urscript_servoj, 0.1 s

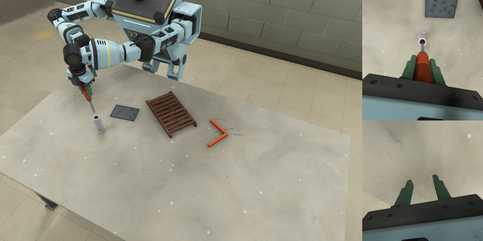R joints 85 64 -77 138 71 -86 107, 339 -245 108, 3 6 -100, 56 82 6, 46. L joints 119 -7 -76 37 -98 101 -137, 623 -4 284, 0 0 -100, 0 100 0, 29. Torso joints 428. Base. Camera 1223 778 1118, -58 -28 -76, -43 90 0
servoj([1.4905, 1.1196, -1.3450, 2.4023, 1.2432, -1.5089, 1.8613]) # right
rq_move(149) # right
servoj([2.0735, -0.1149, -1.3256, 0.6517, -1.7125, 1.7704, -2.3835]) # left
rq_move(187) # left
set_torso([0.428])
set_base([0.000, 0.000, 0.0000])

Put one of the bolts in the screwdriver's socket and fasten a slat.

servoj([1.4898, 1.1205, -1.3452, 2.4074, 1.2386, -1.5079, 1.8657]) # right
servoj([2.0736, -0.1086, -1.3244, 0.6638, -1.7117, 1.7723, -2.3779]) # left
rq_move(255) # left
set_base([-0.004, 0.012, 0.0000])
